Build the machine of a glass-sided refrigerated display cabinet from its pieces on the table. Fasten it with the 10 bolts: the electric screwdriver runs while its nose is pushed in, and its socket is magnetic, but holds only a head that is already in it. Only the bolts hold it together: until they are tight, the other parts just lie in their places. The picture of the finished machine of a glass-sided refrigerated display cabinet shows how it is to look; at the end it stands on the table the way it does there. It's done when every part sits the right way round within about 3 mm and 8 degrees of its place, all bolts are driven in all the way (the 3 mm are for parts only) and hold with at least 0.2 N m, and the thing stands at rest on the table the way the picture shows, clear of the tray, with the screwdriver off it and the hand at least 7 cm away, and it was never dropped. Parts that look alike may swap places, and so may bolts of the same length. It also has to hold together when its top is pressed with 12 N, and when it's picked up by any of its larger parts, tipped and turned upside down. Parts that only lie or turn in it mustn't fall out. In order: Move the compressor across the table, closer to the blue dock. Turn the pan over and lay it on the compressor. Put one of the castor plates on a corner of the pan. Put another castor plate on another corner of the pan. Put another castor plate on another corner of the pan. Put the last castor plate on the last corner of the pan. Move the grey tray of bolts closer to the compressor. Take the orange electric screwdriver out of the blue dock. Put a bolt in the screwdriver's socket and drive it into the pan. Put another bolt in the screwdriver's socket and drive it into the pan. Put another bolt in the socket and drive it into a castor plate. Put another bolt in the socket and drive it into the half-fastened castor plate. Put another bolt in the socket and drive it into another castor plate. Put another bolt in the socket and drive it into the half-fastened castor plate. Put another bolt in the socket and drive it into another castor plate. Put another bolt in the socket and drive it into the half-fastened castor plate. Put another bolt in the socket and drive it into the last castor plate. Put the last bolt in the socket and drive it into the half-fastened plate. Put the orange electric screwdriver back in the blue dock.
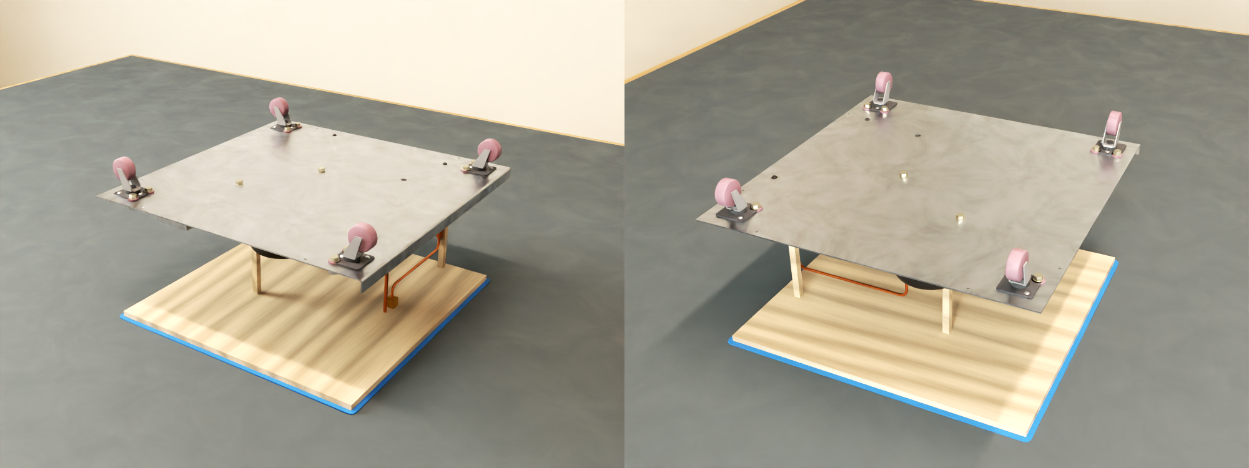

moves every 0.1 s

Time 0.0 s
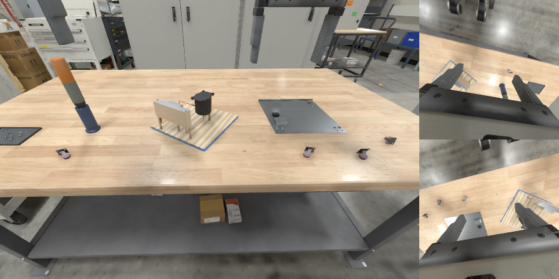C539 R536519341500600500400500496110e583496296 L438507314500600500400500497110e405471252 E499538

hold
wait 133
R500496500 L500496500
R500490500e500490500 L500490500e500490500
R500483500e501482500 L500484500e499482500
R500479500e501477500 L500479500e499477500
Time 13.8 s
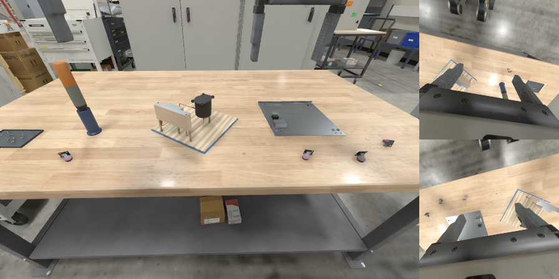C539 R536520337500600500400500498110e581496291 L438508311500600500400500498110e404471250 E499538

R500475500e501474500 L500475500e499474500
R500470500e501470500 L500470500e499469500
R500468500e501467501 L500467500e498465500
R500467500e503465503 L500467500e496461501
R500467500e504465504 L500467500e494459501
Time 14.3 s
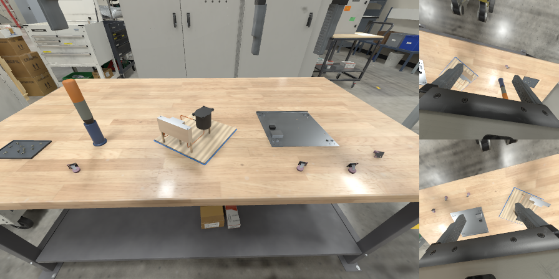C538 R537516339500600500400500498110e581493292 L438504313500600500400500498110e407470252 E499538

R499467500e506465506 L500468500e491457502
R499470501e508466507 L500471500e489456502
R499475501e510469508 L500475501e489456502
R500480500e512474509 L501480501e489458501
R500486500e512479509 L501486501e489464501
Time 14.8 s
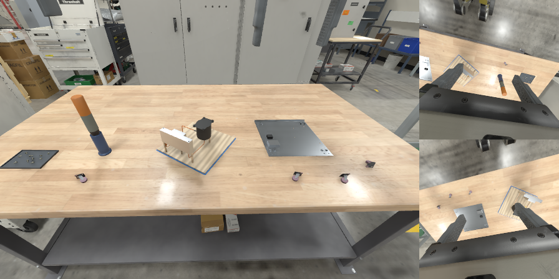C538 R538516339500600500400500497110e581495292 L440504312500600501400500497110e410473251 E499538

R500492501e511486509 L500492501e489472501
Re508493508 Le489482502
hold
hold
hold
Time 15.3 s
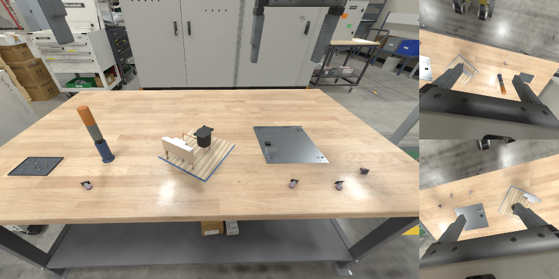C539 R535520340500600500400500498110e580497294 L436508314500600500400500498110e403472253 E499538

hold
hold
E491500
E468502
E436503
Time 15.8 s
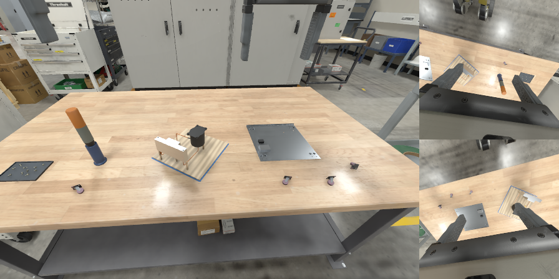C538 R531522340500600500400500493110e579499296 L434510310500600500400500493110e404475247 E495539

E409505
E398505
E408504
E438503
hold
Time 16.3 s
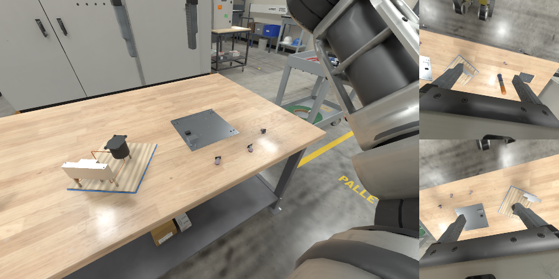C540 R479520345500600500414500449110e540497327 L405508274500600500414500449110e406473205 E468540

hold
hold
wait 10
E506500
E525500
E555500
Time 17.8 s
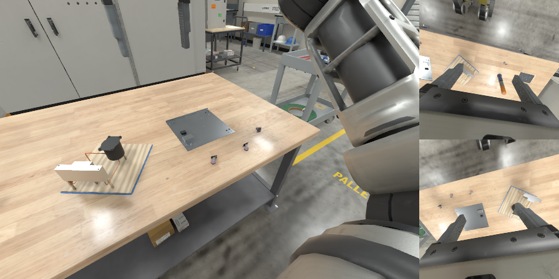C540 R475520344500600500415500447110e538497328 L404508272500600500415500447110e407473202 E469540

E588500
E616500
E636500
E644500
E640500
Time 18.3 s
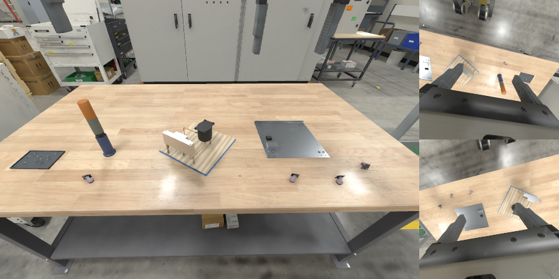C541 R535518340500600500400500499110e580496294 L437507315500600500400500499110e403471254 E504540

E624500
E597500
E562500
hold
hold
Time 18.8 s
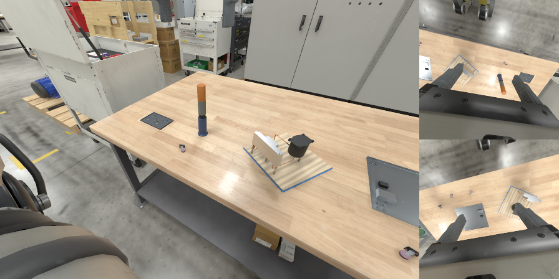C540 R591521302500600500414500551110e605498239 L494509332500600500414500552110e433474299 E532540

hold
hold
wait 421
L498500500
L492499502501500499500e490505506
L485498505501499498500
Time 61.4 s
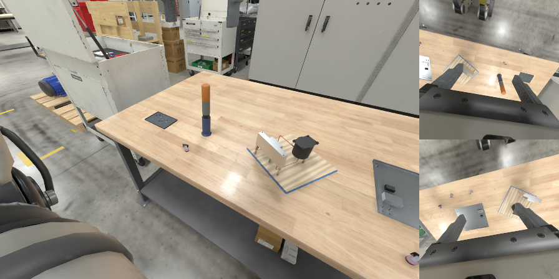C540 R593521300500600500415500553110e605498236 L495509333500600501416500554110e433475301 E533540

L477498508502499497500
L469497510503499497500
L462497512503498496500
L457496514503498495496
L455495515504498495500
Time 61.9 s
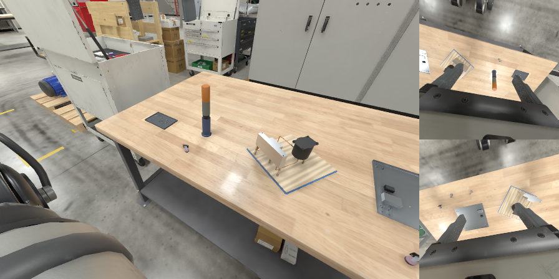C540 R593522300500600500415500553110e605499236 L477508339508600506414504551108e417483300 E533540

L455495514504498495500e470517490
L455497514503498495500e473512483
L455501513503498495500e476510481
L455506513503499496500e477512481
L456511512502499496496e479513482
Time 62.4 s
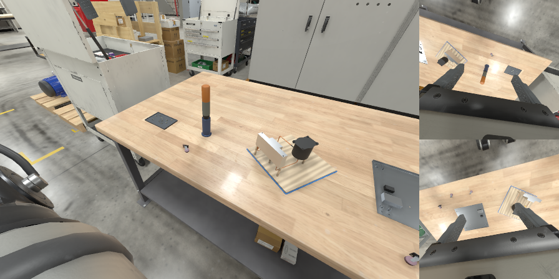C540 R593522300500600500415500553110e605499236 L452508346517598513413509549106e403491292 E533540

L457516511501499496500e480516484
L457520510501500497500e482517485
L458523509501501497500e484514484
L460526508501501497500e485518488
L463530507500501497500
